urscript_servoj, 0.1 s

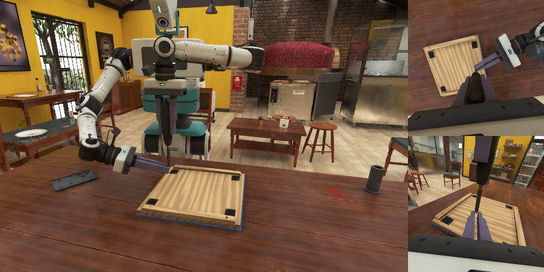R joints 48 15 -63 53 -55 68 -99, 465 79 80, -25 91 -33, 97 26 0, 8. L joints 89 27 -84 97 -91 96 60, 460 91 224, 1 0 -100, -16 -99 0, 30. Torso joints 390. Base. Camera 1166 294 440, -94 -11 -31, -11 99 1
servoj([0.8304, 0.2537, -1.1078, 0.9180, -0.9676, 1.1850, -1.7214]) # right
rq_move(240) # right
servoj([1.5518, 0.4691, -1.4578, 1.6871, -1.5820, 1.6782, 1.0552]) # left
rq_move(195) # left
set_torso([0.390])
set_base([0.000, 0.000, 0.0000])

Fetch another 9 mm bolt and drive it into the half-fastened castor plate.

rq_move(235) # right
servoj([1.5523, 0.4692, -1.4565, 1.6856, -1.5791, 1.6795, 1.0539]) # left
rq_move(253) # left
